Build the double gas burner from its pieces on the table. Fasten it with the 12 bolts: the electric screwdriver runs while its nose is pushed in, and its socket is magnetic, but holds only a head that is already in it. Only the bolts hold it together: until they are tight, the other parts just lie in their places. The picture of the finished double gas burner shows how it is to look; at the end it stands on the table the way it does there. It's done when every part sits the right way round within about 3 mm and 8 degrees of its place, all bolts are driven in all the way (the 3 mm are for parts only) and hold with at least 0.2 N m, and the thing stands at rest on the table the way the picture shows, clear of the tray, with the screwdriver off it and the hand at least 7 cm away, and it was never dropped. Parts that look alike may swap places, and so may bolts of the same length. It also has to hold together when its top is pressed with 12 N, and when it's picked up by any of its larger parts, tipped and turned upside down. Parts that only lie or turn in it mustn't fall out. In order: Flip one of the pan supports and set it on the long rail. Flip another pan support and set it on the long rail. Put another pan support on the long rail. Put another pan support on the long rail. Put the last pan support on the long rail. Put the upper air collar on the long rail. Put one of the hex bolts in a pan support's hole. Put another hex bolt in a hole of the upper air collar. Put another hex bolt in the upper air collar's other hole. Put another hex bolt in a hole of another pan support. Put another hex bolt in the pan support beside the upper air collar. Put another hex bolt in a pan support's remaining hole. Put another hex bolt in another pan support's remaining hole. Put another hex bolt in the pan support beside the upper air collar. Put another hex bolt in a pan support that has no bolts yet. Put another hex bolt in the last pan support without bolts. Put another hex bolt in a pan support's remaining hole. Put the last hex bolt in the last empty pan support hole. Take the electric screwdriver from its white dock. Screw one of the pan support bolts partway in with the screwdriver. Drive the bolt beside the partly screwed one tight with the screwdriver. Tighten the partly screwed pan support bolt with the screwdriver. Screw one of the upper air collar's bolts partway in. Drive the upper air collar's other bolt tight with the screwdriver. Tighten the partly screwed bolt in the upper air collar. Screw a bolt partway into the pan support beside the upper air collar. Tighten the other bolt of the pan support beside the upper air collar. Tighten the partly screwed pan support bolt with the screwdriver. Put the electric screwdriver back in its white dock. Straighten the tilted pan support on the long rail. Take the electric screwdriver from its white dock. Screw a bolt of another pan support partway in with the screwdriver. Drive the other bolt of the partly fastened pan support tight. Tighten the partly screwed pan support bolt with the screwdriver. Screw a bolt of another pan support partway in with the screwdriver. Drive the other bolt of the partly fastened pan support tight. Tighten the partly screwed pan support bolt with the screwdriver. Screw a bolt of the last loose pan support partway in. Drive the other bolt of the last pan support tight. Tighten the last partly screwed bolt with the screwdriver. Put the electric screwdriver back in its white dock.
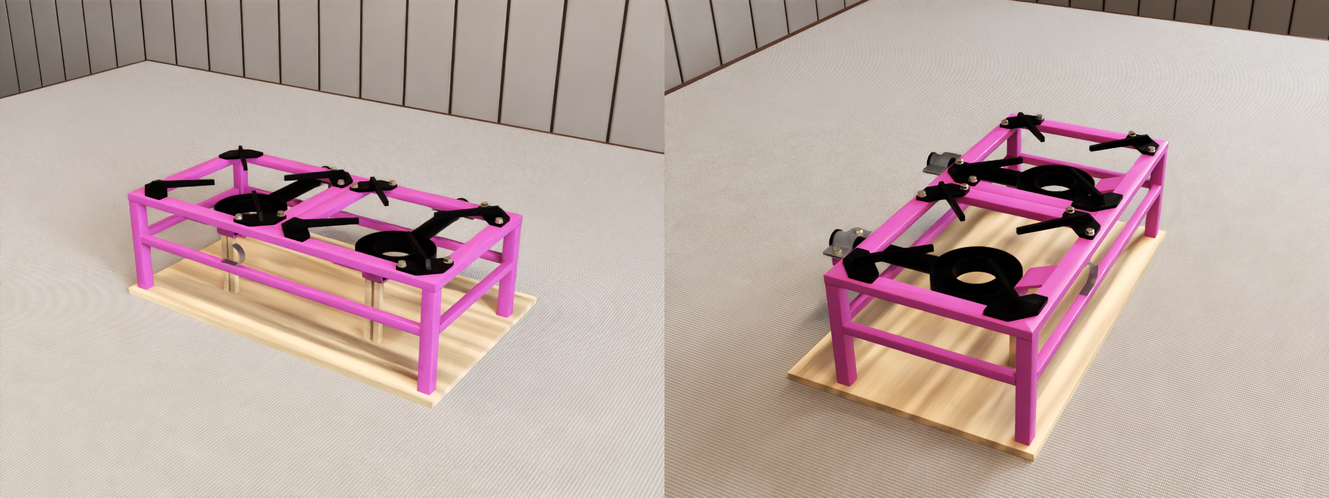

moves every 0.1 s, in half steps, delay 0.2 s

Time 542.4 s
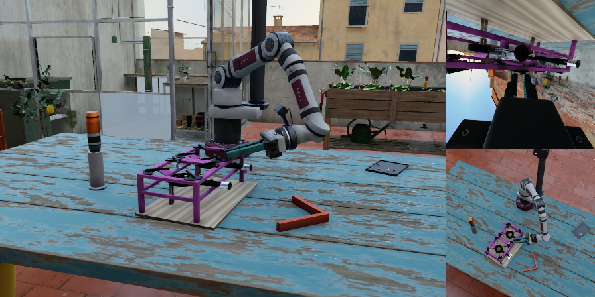C514 R505557485405522477525505403011

hold
hold
hold
hold
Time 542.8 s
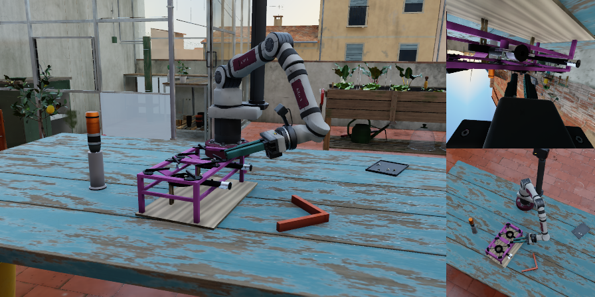C514 R505557485405522477525505403011

hold
hold
hold
hold
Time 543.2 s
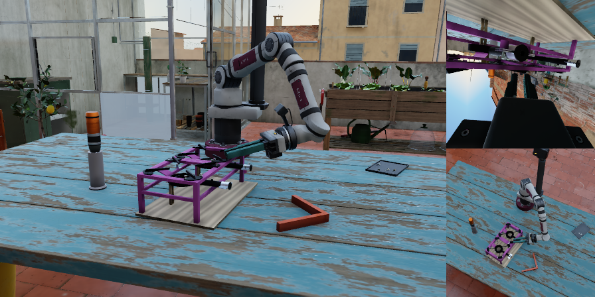C514 R505557485405522477525505403011

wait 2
R502492499499502498500
R505472503497502497500
R516460512490506493503
R542478530477516484500
R564502542464524475500
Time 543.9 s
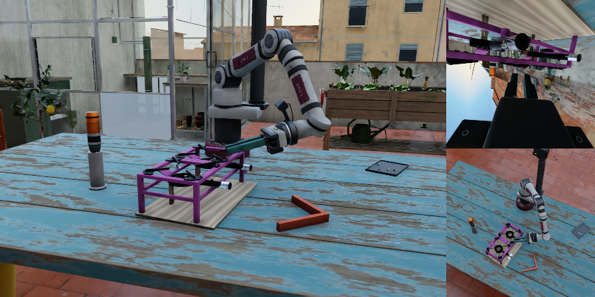C514 R505553486405524478524503403011

R574518549460526470500
R578524553460528470500
R580530554460532470500
R581532552462534469500
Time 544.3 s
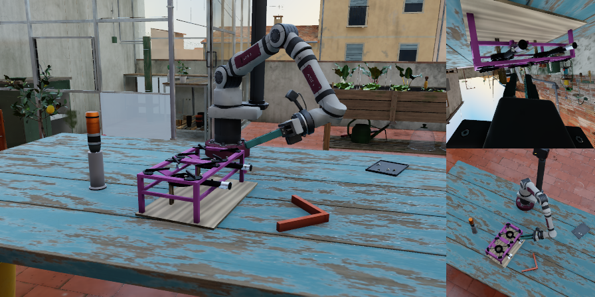C514 R520554495408537485505474404014

R581530550462534469500
R580526548462534467500
R582524545462534467500
R585522542464534469500
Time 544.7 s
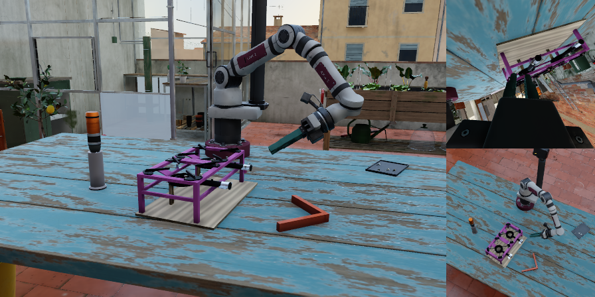C514 R537560506416553493475449418014

R589518543464536469500
R592516544466536468500
R596518543468538468500
R595520541468540468500
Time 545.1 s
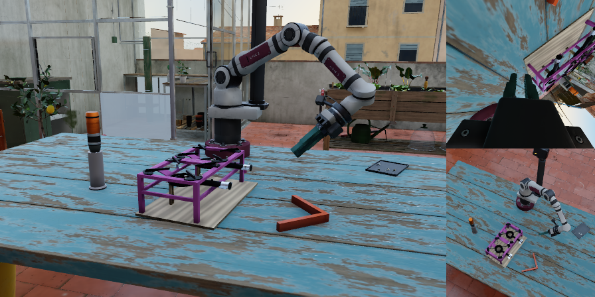C514 R556564515428569495444438445014

R596518537470540467500
R600516536472540467500
R602518537472540468500
R602520535472540468500
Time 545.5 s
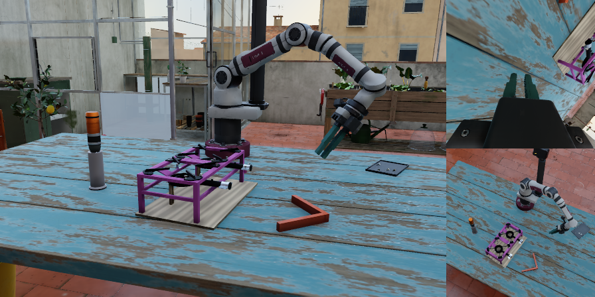C514 R577567524445583495419445479014

R599520534474540466500
R599520534476540465500
R597520535480540466500
R598520536482540466500
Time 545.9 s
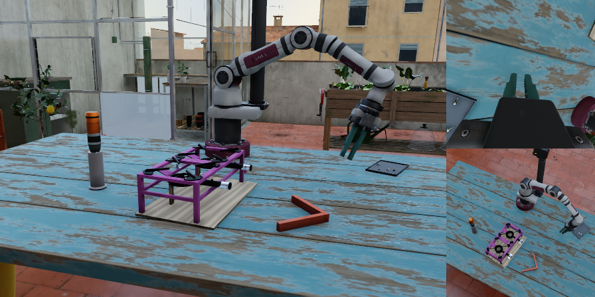C514 R599571532462592491408464516014

R598518536484540465500
R590514532489536468500
R567514524493526475500
R544514515495516483500
